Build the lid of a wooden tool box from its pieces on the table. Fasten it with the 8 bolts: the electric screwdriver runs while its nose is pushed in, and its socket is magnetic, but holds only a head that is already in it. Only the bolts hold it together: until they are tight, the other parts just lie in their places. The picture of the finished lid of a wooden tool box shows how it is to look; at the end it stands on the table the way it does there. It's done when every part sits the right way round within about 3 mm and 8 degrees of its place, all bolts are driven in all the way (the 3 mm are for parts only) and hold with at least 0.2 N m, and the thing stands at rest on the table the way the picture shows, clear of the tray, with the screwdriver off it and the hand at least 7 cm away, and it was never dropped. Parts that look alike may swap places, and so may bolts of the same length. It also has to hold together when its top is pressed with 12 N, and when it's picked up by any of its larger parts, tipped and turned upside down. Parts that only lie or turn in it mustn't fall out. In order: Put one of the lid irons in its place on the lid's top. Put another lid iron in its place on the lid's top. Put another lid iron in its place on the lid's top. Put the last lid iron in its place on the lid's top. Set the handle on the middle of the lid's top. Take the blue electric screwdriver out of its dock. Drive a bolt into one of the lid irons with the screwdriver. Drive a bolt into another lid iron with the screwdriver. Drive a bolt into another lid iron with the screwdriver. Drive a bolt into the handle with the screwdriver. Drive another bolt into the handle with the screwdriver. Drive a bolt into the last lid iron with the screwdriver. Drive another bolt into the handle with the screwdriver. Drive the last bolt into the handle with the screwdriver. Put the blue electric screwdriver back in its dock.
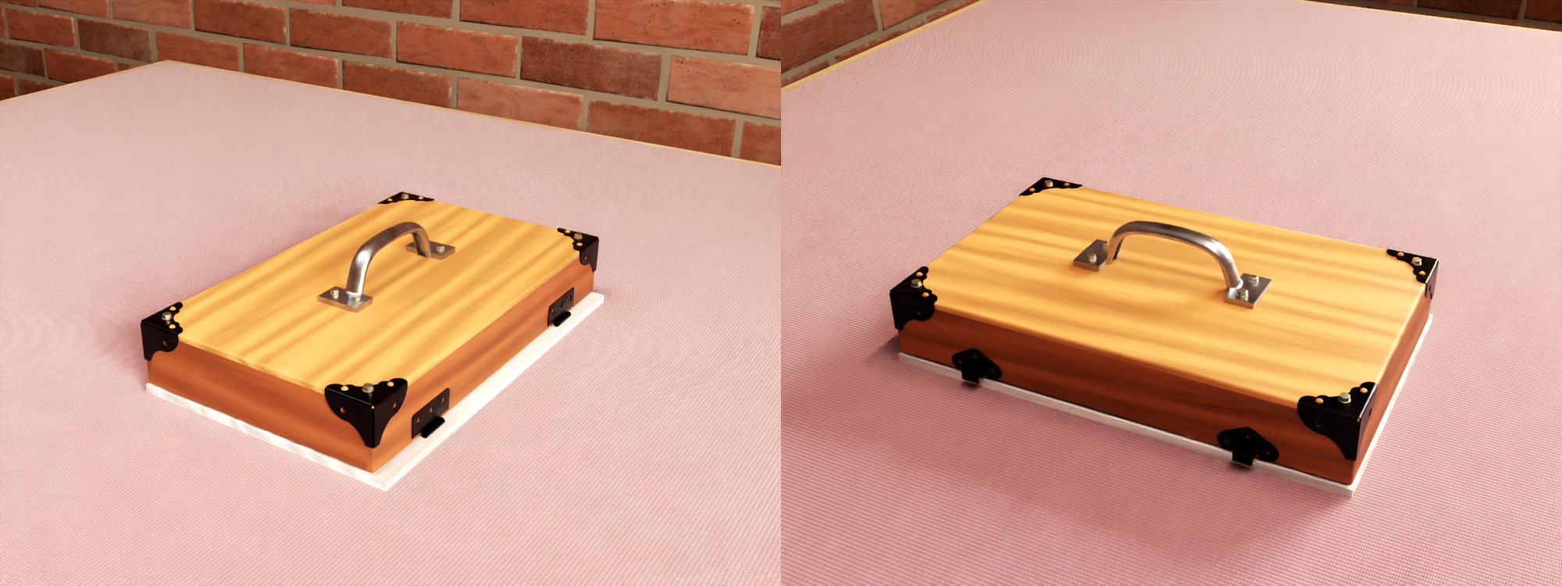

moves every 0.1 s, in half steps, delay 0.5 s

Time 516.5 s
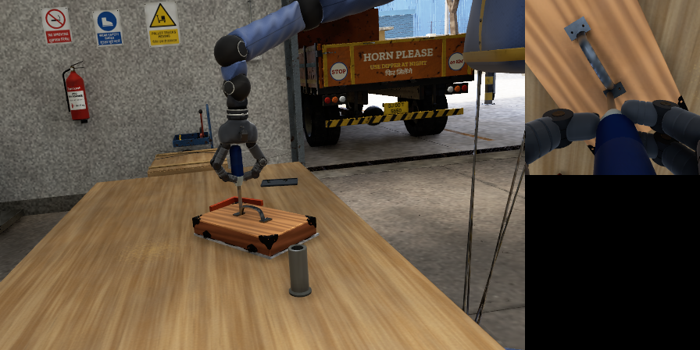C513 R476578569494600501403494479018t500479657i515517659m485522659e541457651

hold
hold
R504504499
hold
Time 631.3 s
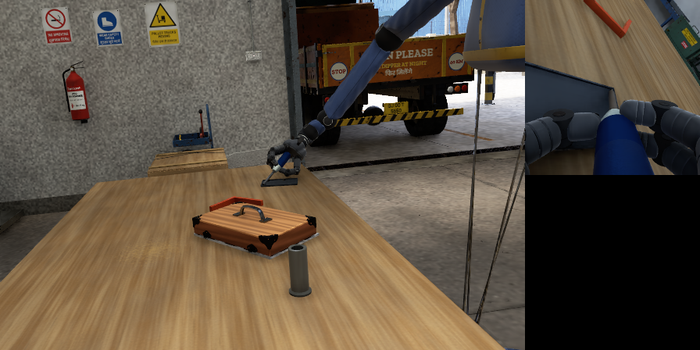C513 R506604714438544435425443533017t500479657i515516659m485522659e634478738

hold
Ri500496499
hold
hold
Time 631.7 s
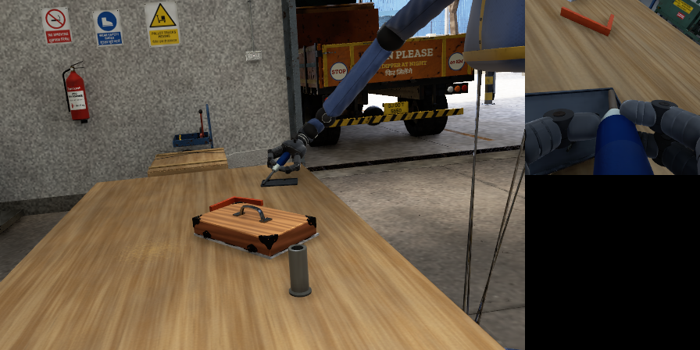C513 R506603714439546436421468553017t500479657i515516659m485522659e635478738

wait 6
R501494498
R504492501
R507490504
R510488506
R511486510
R516482517
R519482520
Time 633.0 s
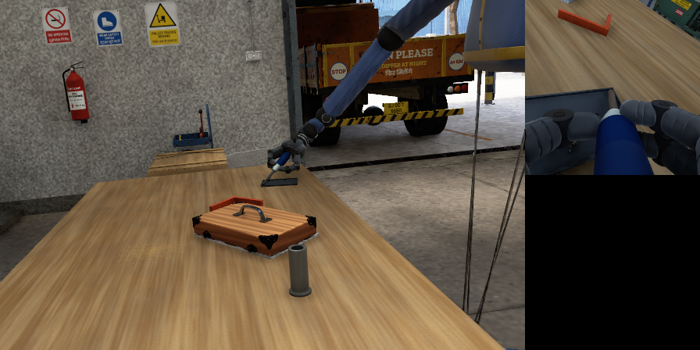C513 R506603714438546436421470554017t500479657i515516659m485522659e636478738

R519484520
R514488517
R508492508
hold
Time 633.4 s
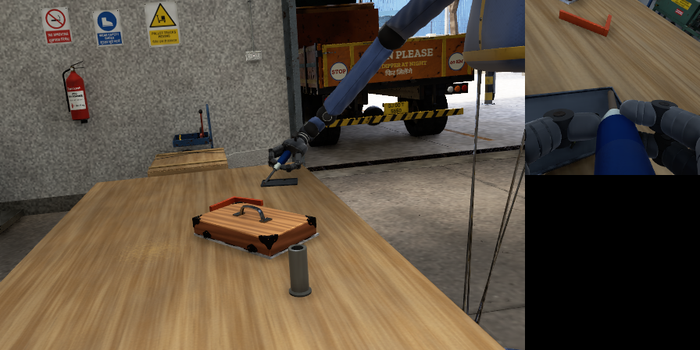C513 R507602716438546436421470554017t500479657i515516659m485522659e637477739

hold
hold
hold
hold
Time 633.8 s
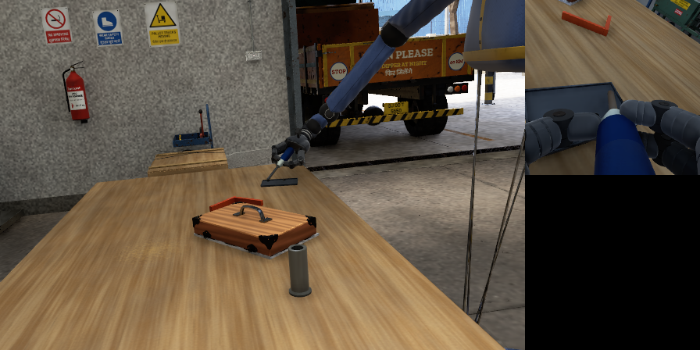C513 R511600721438546436421470554017t500479657i515516659m485522659e640474741

Rt500513493
hold
hold
hold
hold
